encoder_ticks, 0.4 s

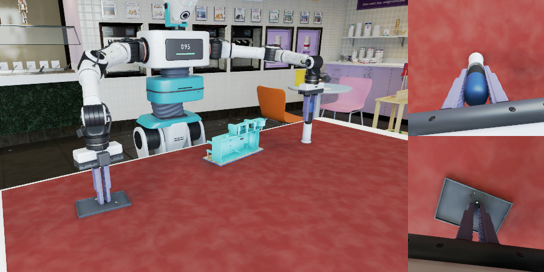R joints 82 47 -119 38 -64 65 161, 533 -539 15, 0 0 -100, -10 99 0, 10. L joints 81 58 -86 70 -93 85 12, 523 453 121, 0 0 -100, 0 -100 0, 34. Torso joints 373. Base. Camera 1365 -744 462, -78 54 -30, 57 82 -1
2978,2586,695,2482,1316,2783,3877,10,2967,2713,1068,2849,986,3011,2182,34,373,0,0,2048

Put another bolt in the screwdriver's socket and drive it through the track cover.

2978,2587,695,2483,1315,2781,3878,7,2967,2713,1068,2849,986,3011,2183,24,373,0,0,2048
